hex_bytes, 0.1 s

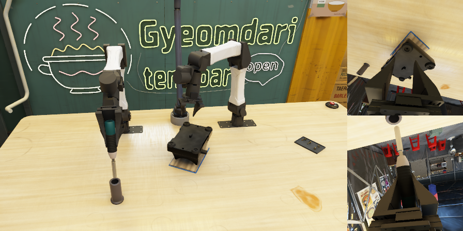R -203 531 744, 11 39 -91, 99 0 12, 32. L 67 597 1069, -11 96 -24, 99 13 6, 48. Camera 761, 0 49 87, 100 -1 0

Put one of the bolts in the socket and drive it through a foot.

800800800800800800B6279488081F7D88037D55DB
